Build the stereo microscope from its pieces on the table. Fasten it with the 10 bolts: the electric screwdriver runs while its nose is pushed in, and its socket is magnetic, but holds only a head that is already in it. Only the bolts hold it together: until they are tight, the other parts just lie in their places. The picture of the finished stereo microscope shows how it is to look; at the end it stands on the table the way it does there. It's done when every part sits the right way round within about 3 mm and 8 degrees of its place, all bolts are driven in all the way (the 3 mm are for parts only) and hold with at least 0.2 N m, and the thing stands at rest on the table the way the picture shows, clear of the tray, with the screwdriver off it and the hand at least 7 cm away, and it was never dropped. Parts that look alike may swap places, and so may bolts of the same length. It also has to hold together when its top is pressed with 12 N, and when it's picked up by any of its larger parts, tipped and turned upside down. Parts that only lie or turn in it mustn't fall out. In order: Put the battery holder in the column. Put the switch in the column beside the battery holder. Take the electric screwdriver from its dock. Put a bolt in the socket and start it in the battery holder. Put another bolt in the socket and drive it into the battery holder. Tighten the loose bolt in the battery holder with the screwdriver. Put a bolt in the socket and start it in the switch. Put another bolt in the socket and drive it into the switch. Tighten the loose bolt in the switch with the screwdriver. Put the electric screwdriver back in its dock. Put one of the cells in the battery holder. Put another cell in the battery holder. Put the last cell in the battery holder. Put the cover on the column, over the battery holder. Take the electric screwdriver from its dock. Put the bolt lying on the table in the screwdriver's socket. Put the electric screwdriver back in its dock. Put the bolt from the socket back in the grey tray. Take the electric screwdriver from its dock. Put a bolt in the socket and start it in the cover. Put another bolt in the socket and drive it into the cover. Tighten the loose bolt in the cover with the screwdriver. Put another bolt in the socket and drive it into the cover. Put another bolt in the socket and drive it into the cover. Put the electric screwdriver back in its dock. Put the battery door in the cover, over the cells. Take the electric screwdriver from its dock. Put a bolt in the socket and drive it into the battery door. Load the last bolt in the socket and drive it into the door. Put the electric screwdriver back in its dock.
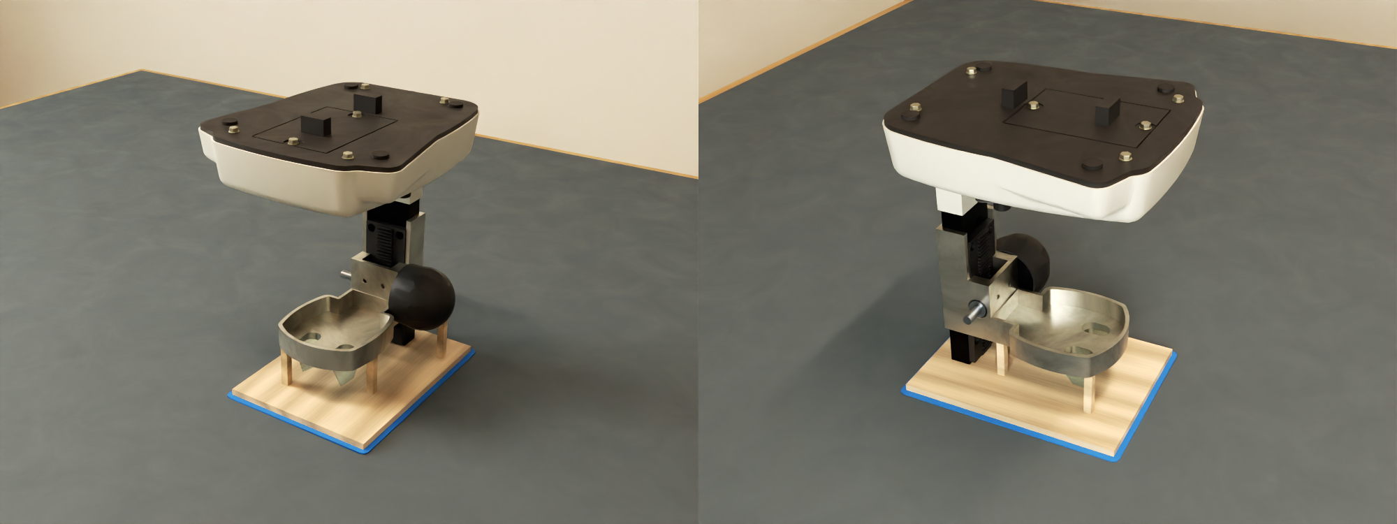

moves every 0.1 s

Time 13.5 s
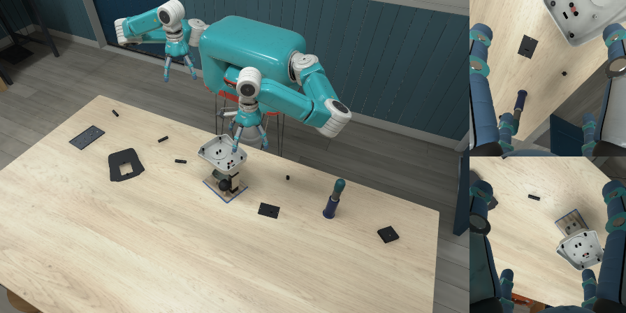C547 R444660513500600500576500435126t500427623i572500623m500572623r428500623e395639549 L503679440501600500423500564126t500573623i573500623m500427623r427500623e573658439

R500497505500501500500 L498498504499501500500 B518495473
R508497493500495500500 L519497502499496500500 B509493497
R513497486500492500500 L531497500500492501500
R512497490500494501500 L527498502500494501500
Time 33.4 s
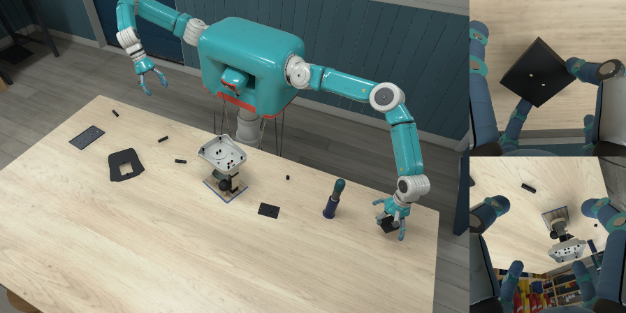C547 R416689525541586469585452480091t500445623i550500623m500550623r450500623e383635613 L633746400497600502405498470052t500532623i576500622m500467623r424500622e623654459

R530493463469483482500t500508500i496500500m500496500r504500500 L468460515505502506500
R530494463468485484500t500508500i495500500m500495500r505500500 L467459516505502507500
R531494462466488485500t500509500m500496500 L467458517505502507500
R531493463465490486500t500499500i495500499m500495499r505500499 L467459518505502507500
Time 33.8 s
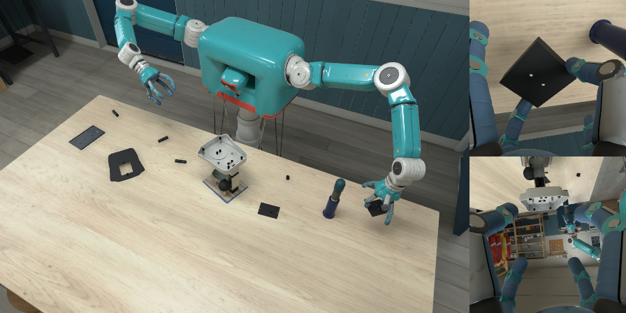C547 R430686508568552448570434527075t500455623i543500623m500543623r457500623e378645605 L618729407488599510404491472052t500532623i576500622m500467623r424500622e624642466

R530493464465492487500t500510499i480500496m500480496r520500496 L466460517505503507500
R529494466466494488500t500519495i469500490m500469490r531500490 L466460516505503508500
R525495472471497489500t500523494i471500490m500472490r529500490 L466461516505502508500e504490513
R517495480479499492500t500496501i513500503m500514503r487500503 L464463518506502508500
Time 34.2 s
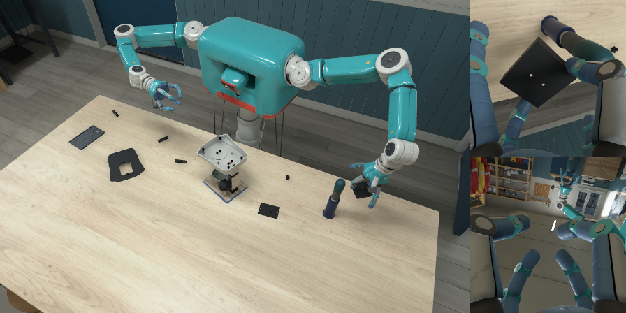C547 R442683493579511440555444562032t500472620i517500616m500517616r483500616e375671593 L603712414478596517405482475052t500532623i576500622m500467623r424500622e625634472

R510495489487500496500i524500507m500524507r476500507 L462468519506503509500
L461474520506503509500
R501498499 L459479521506503510500
L457482522506503511500
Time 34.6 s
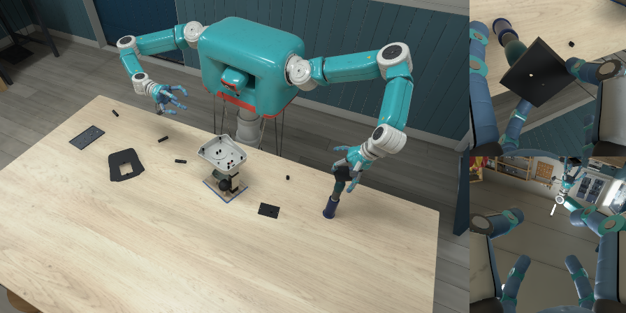C547 R445682490580501439553450569066t500460623i539500623m500539623r461500623e376679590 L585700423466590526407472477052t500532623i576500622m500467623r424500622e626632475

L456486523506503511500
L454489523506502511500
L454491522506502511500
L453491521506503511500
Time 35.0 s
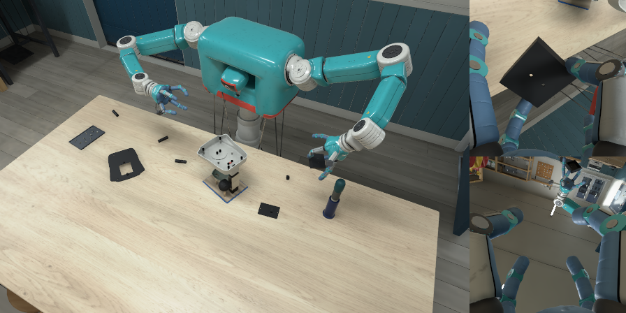C547 R445682490580501439553450568068t500459623i541500623m500540623r459500623e376679590 L565696433454581535411459478052t500532623i576500622m500467623r424500622e626633474

L451492522506503511500
L451492522506502511500
L452492523506502512500
L455493522505502512500
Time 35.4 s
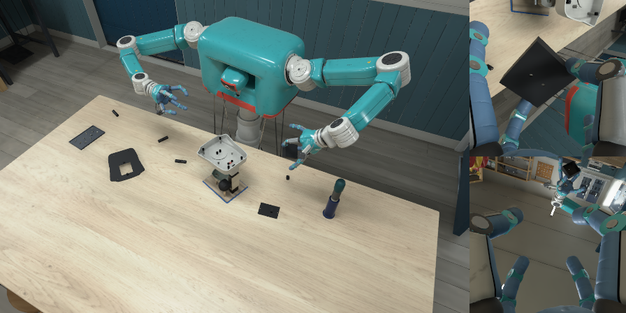C547 R445682490580501439553450568068t500459623i541500623m500540623r459500623e376679590 L544693442443569544418447477052t500532623i576500622m500467623r424500622e624637469

L455493522505502512500
L454492523505502512500
L453491523505502512500
L453491523505502512500
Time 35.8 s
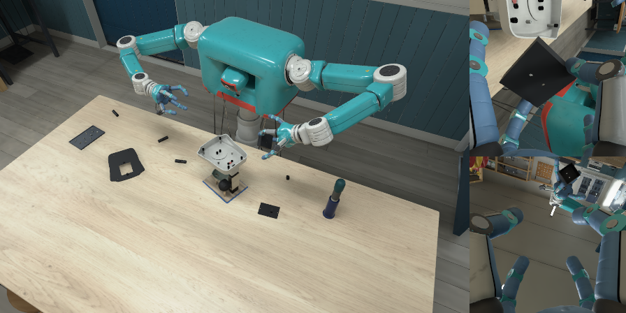C547 R445682490580501439553450568068t500459623i541500623m500540623r459500623e376679590 L523690452434555551428435475052t500532623i576500622m500467623r424500622e620643460

L453492524505501511500t500490497
L453493526505501511500e479520474
L452493526505501512500
L452493524505501512500
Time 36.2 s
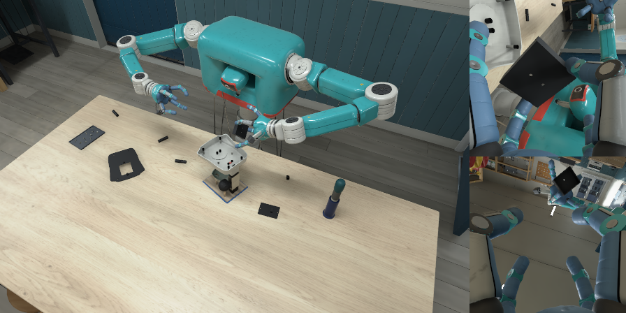C547 R445682490580501439553450568068t500459623i541500623m500540623r459500623e376678590 L502687463427539556439426472052t500532623i576500622m500467623r424500622e611653448

L452493523505501512500
L451492523505501512500e461527476
L451493524505500512500
L452493525504500512500
